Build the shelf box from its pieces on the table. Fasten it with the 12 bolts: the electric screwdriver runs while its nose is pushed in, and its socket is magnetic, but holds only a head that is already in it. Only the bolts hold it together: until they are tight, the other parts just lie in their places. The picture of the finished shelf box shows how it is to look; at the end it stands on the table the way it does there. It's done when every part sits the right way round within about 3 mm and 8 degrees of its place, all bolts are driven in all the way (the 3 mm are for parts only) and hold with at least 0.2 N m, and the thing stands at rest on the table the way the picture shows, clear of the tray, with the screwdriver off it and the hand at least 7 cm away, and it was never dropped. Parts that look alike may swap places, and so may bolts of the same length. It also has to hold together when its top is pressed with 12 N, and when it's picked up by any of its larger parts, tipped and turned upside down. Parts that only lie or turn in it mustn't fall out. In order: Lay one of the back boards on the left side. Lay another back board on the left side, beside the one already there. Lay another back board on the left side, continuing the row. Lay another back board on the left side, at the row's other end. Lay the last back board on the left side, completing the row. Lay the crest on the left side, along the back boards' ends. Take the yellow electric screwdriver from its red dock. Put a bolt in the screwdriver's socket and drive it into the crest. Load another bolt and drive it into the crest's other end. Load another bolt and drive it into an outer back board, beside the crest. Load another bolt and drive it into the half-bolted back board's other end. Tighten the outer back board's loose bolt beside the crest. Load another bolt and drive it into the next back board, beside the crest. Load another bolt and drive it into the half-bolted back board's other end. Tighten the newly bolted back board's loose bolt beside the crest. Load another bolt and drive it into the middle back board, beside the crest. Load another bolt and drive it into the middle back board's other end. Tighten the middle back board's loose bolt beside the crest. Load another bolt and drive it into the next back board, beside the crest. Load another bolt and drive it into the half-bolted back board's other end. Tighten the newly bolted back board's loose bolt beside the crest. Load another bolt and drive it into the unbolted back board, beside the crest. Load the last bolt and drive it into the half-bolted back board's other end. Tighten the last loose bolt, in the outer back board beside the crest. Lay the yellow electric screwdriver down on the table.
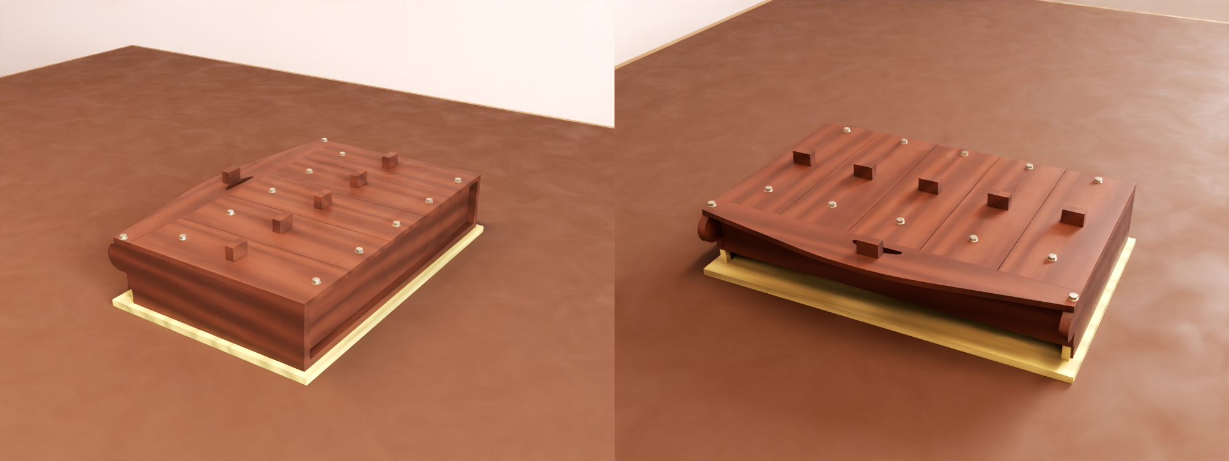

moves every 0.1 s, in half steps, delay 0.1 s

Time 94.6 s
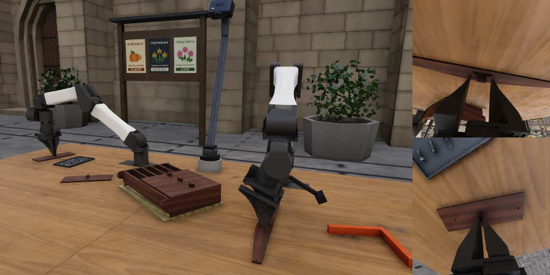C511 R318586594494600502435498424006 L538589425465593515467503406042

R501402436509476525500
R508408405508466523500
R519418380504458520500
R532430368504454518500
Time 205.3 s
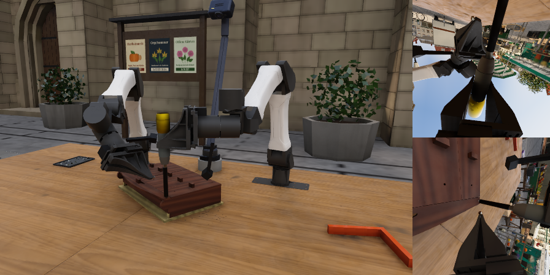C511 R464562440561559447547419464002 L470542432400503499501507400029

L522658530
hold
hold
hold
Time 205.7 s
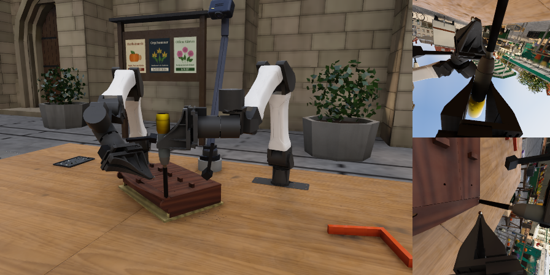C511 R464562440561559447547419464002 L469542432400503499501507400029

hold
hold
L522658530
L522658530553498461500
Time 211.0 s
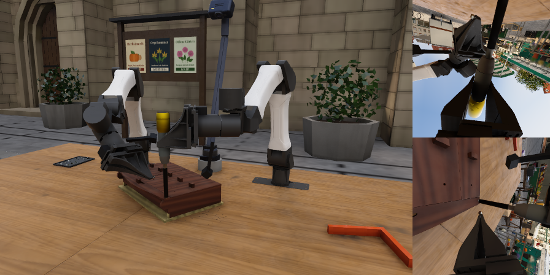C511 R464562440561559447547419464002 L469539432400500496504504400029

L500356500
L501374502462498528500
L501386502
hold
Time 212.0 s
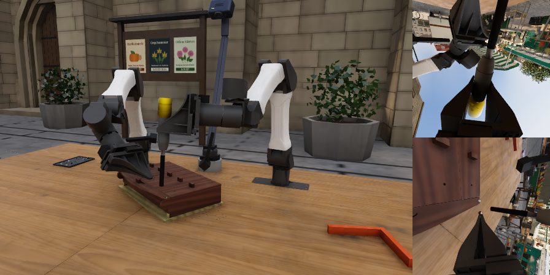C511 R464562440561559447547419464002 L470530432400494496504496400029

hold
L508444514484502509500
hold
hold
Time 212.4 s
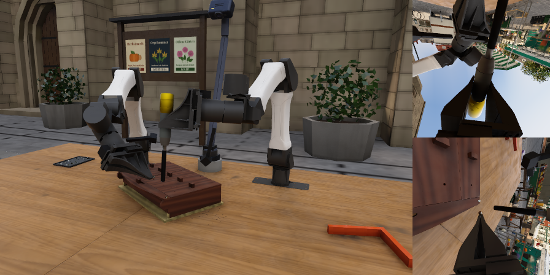C511 R464562440561559447547419464002 L471528434400494497503496400029

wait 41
R495494504503502497500
R488488516511508491500
R469486529524516481500 L498436505482500514500
R443488545537528471500 L478426501483500521500
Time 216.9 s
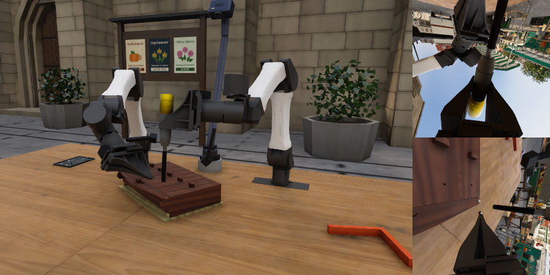C511 R464562439561559447547419464002 L471528434400494497503496400029

R416490558550540460500 L455416502486504528500
R396488567559552455500 L428404510488508538500
R391484574563558449500 L400398522491514545500
R391482581565562443500 L388400538496520550500
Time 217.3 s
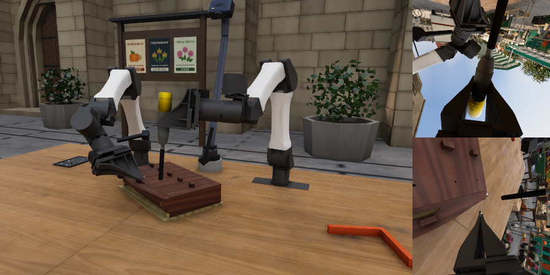C511 R454564444560561448531423444002 L468527435400491499502498400029

R398484586563564440500 L385404557501524552500
R407486587561564436500 L386402574504528553500
R413488586561564434500 L388404588507530556500
R418488586559566430500 L394410601508534558500
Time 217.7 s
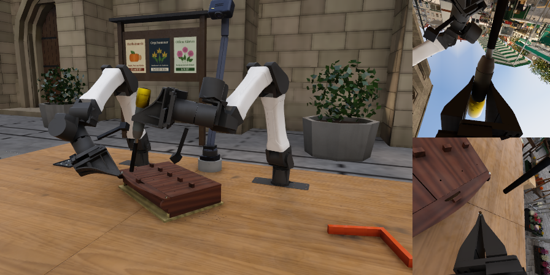C511 R436565454558562447494439421002 L451524441403479509490503401029

R422486587556566429500 L402420611512534556500
R429488586552566429500 L414436612512534552500
R438488582547562433500 L429450603513530545500
R448488575539556439500 L446462581512522538500
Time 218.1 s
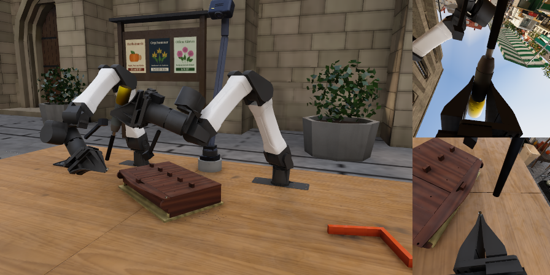C511 R422567466557560445454467417002 L434522455410464523472509404029

R460488563532546449500 L464468553509514531500
R475488548522534460500 L477472523
R488486532 L489472505503498523500
R498486521505512482500 L493464494
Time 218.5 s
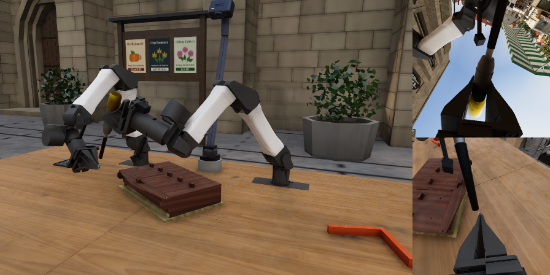C511 R414568476556557440430494428002 L426527467415458531460515410029

L499458492
L499452494
L501448493497494523500
hold
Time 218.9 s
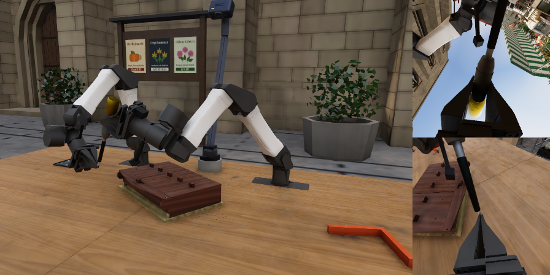C511 R413568477557556440427499431002 L425529467415457530460517410029

hold
L502448495
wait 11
R502486505 L507444495495494519500
R502486504498500490500 L512438497494496520500
R502484504 L514436498491496519500
R502482504495500489500
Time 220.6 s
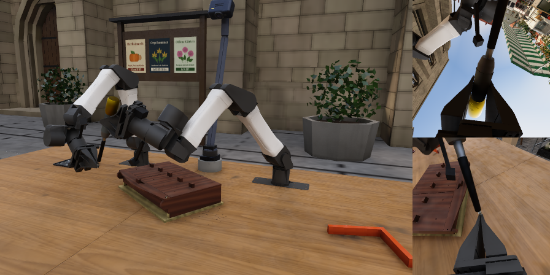C511 R413568477557556440427500431002 L425529467415457530460516410029

R502482504495500489500
hold
hold
hold
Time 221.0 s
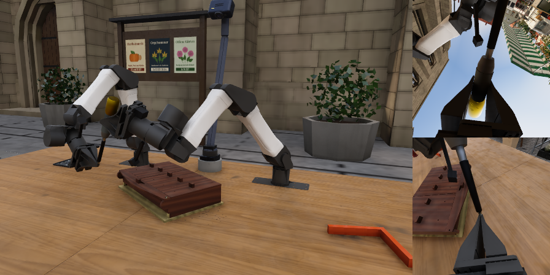C511 R413567478558554439427501431002 L425529466415457530460516410029

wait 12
R500490500
R504488498497498497500 L513436499
R504488498495498498500
R504486498 L513436499493496518500
R505482498492498497500 L511444500
R505478496491498495500 L510454502495498513500
R507472495489496494500 L506464504496500511500
R506468493486496493500 L503474507496500506500
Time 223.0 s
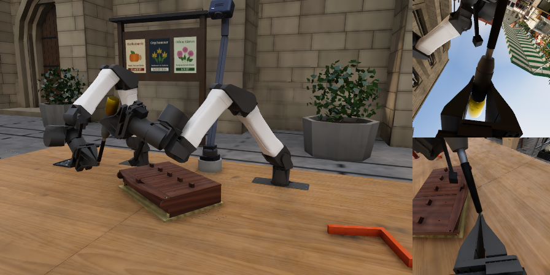C511 R414566478559553439428501431002 L425529466415457530460516410029

R508468492485496496500 L503478507
R510470489484494498500 L502478505496500506500
R512470488
R512470488484494498500
R510472489484494498500 L503476503496500506500
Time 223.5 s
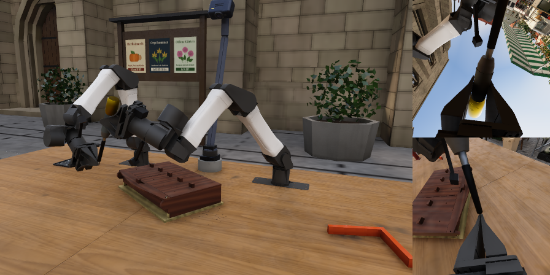C511 R414565477560551439428501430002 L425529467415457531459517410029

R510472489
hold
R510472489
hold
hold
hold
hold
hold
R510472489486494497500
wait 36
R511472491486494497510
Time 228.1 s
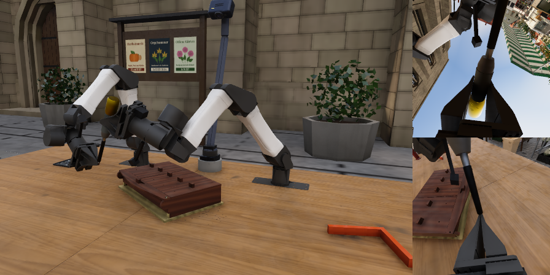C511 R414565477560551439429500430002 L425529466415457530459516410029

hold
hold
L504474505
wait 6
R503480492489496500500 L508464503
R499484494492498501500 L517434504493498514500
R497492497495500502500 L524406500491498519500
R494502501497500503500 L526396500487498519500
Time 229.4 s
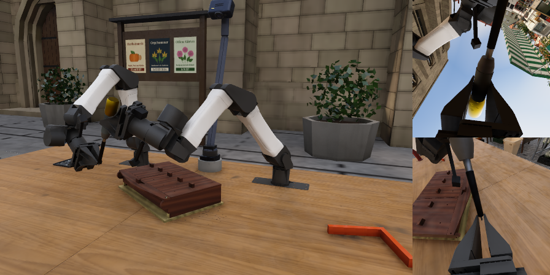C511 R415564477561550438429500429012 L425529466415458530460517410029

R492512506498500505500 L525394502482498514500
R486518513494498516500 L517400523475500507500
R483520525491496528505 L509412546466504497500
R469526544487494545500 L507432576458510490500
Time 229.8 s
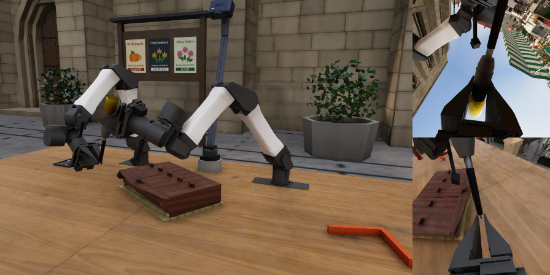C511 R414565477560550438429497429012 L425528466413461531460517410029

R460530568484490564500 L506452602452516484500
R444526592479486586500 L511464635446526482500
R433522612478482604503 L521474652446532482500
R428528625484478612500 L530474644451532487500
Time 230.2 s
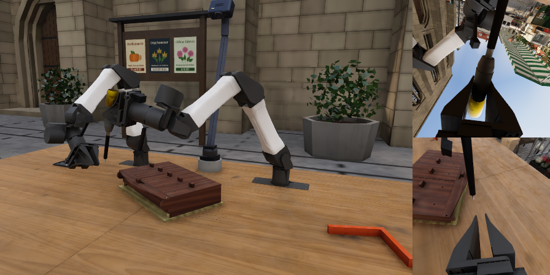C511 R407567485547558434433475430020 L424525477413476542455506411029

R425536629493472614500 L535474620460530494500
R419540623503468610500 L527488582472522495500
R410544614513464604500 L518508551481516497500
R410552609522458591500 L506528528489510496500
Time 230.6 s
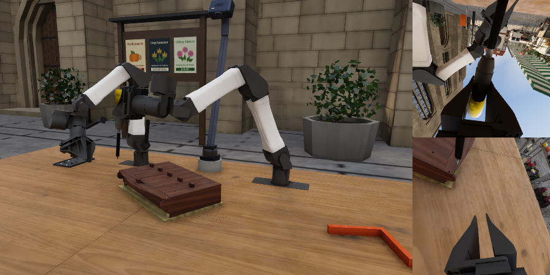C511 R395569500518570431458442430020 L427527494418491557443498418029

R411558607530454579504 L499536513496506495500
R409552610537450573500 L495530509
R402550615541446569500 L494524507
R403548628545444563497 L494518507496504502500
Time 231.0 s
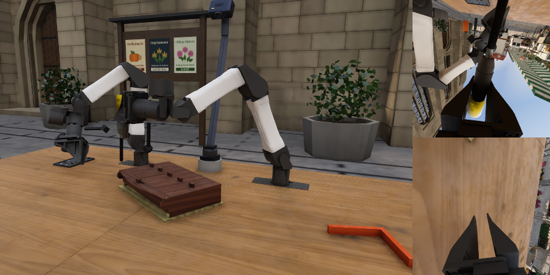C511 R382575513501580440492440420024 L427532496419496559441500419029

R407546637549440557500
R411538646551438552500
R415532651553436547500 L497492508
R423524654554436539500
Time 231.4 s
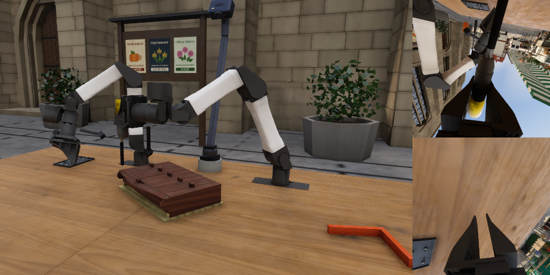C511 R369581530490589455523458412021 L427535496419498559441502419029

R428518654556434532500
R433512661557432525500
R437506665559428520500
R441500670558428514500
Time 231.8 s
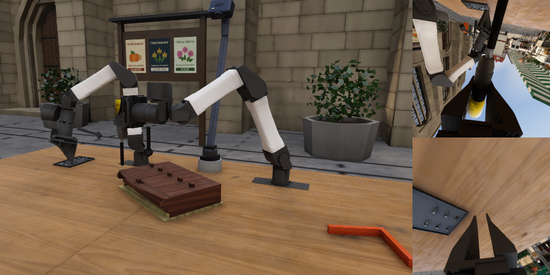C511 R358583549483595473549484414021 L427535496419498559441502419029

R450496670558428507500
R458494663555434500500
R466496646548440494500
R479504616536454488500
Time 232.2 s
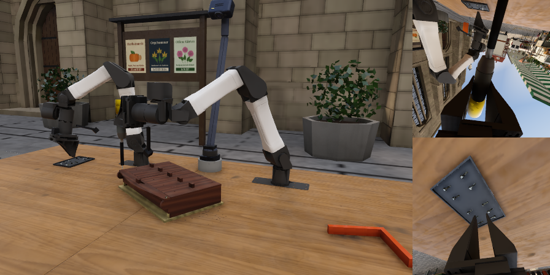C511 R350583571482598491570507429021 L427535496419498559441502419029

R488512586526466484500
R498520555516478482500
R504524533510488483500
R504522520
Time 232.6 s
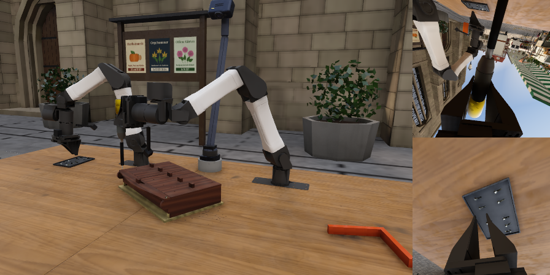C511 R348585583488599501580510441021 L427535496419498559441502419029

R504516514504496489500
hold
hold
hold
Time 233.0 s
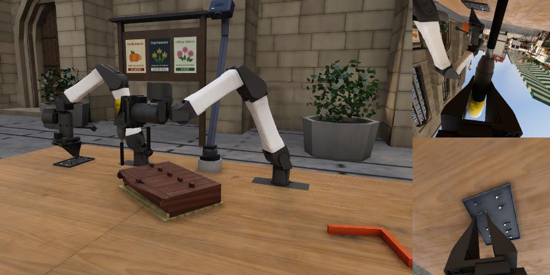C511 R349587583492600502581508442021 L427535496419498559441502419029

R498502510
hold
hold
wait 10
R500502509502500495500 L496482506496502511500
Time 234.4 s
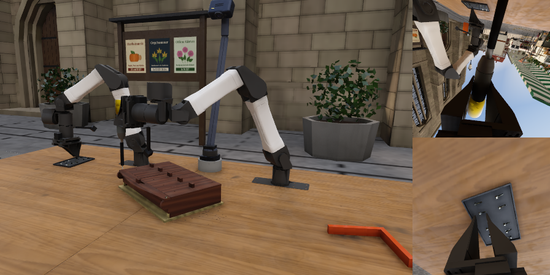C511 R349587583492600502581508442021 L427535496419498559441502419029

R508508508499502492500 L498460501494500516500
R516512506498502490500 L500438496494498520500
R518514505498504490500 L499434494492498521500
R515512504
R512512503499502492500
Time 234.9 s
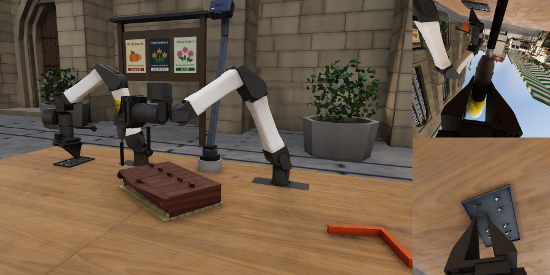C511 R350588584493600502581506442021 L427535496419498559441502419029

hold
hold
hold
hold
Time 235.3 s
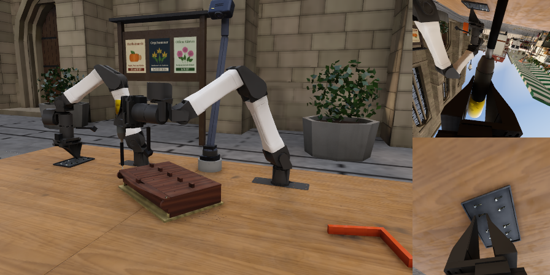C511 R350588584494600501581506442021 L427535495419498559441502419029

hold
hold
hold
hold
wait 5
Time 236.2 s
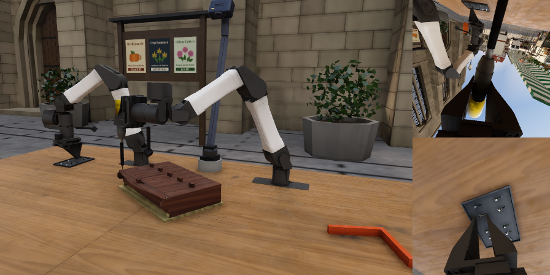C511 R350588584494600501581506442021 L427535495419498559441502419029

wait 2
R504512500499500494500
R497516499498500496500
R495520498
R495520498
R495518498501500497500
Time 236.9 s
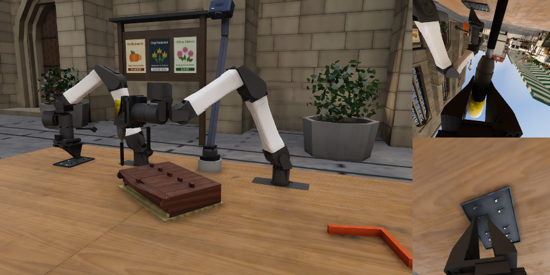C511 R350589584495600501581505442021 L427535495419498559441502419029

R496516500499500498500
R494514501
hold
hold
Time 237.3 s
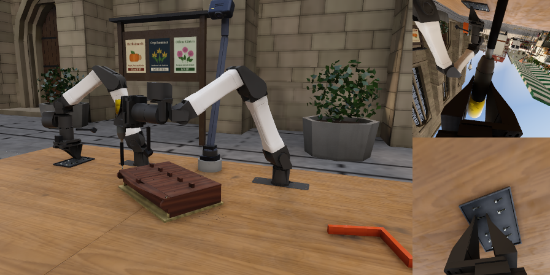C511 R351590584496600501581504442021 L427535495419498559441502419029

hold
hold
hold
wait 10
R494510501500500500497
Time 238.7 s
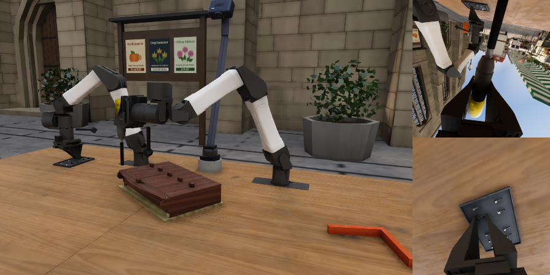C511 R351590584496600501581504442021 L427535495419498559441502419029

hold
R496512500499500498497
R496512500499500498497
R497512499499500498497
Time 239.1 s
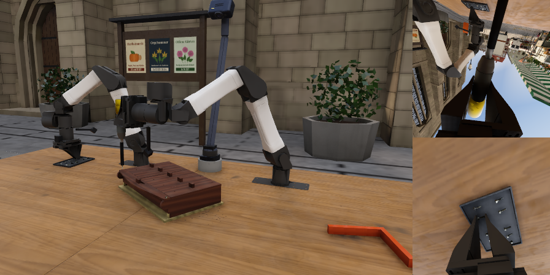C511 R350590584496600501581504442016 L427535495419498559441502419029

R497510499499500498497
hold
R497510499499500498497
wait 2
R497502499500502500500
R493486499501504506500
R491474500500514509500
R496466500499530512500
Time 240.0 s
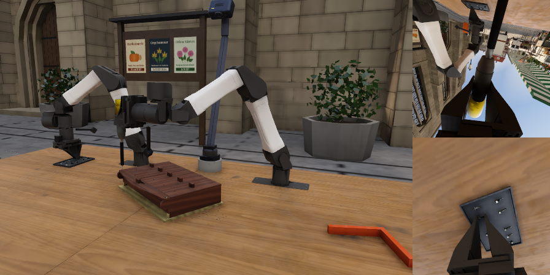C511 R350590584496600501581504442014 L427535495419498559441502419029

R497466497498552510500
R499474492497576508500
R495482489493598505500
R494488487493612503500
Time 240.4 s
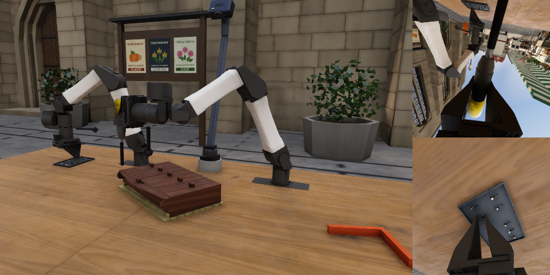C511 R350588583494600502569506428014 L427535495419498559441502419029

R492496486491616500500
R491506484489608496500
R491512484489592496500
R494514487491568495500
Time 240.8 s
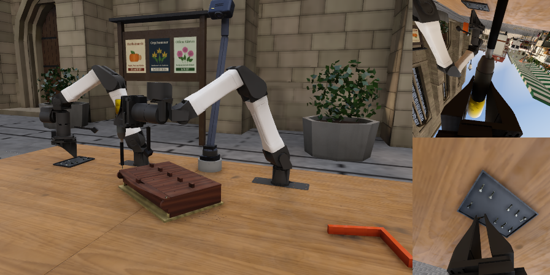C511 R348587582492600502529504405014 L427535495419498559441502419029

R496512491493546494500
R496510495
R497508497496514495500
hold
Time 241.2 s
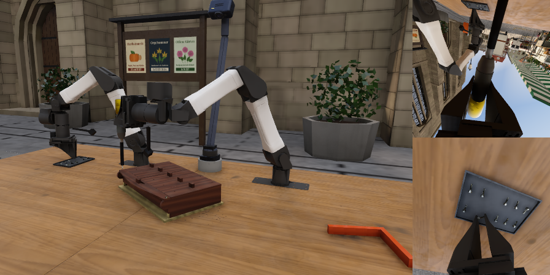C511 R348588581493600501509502400014 L427535495419498559441502419029

hold
hold
hold
hold
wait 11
